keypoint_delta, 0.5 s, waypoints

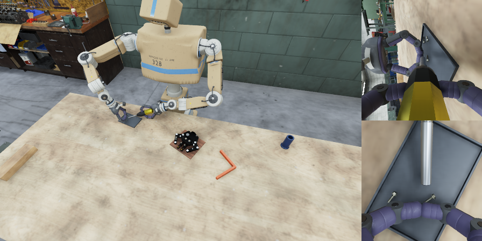R -438 904 867, 34 94 0, -3 1 -100, 0, tips 0 -7 130, 0 5 130. L -307 851 863, -94 33 3, 33 94 -1, 28, tips 0 24 130, 0 -21 130. Base. Camera 916, -3 73 68, 100 5 0

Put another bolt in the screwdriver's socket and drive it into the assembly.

R501500500499500504499500495t500495500i500506501 L525484500495488500505516500t500483491i500523487 B500499500
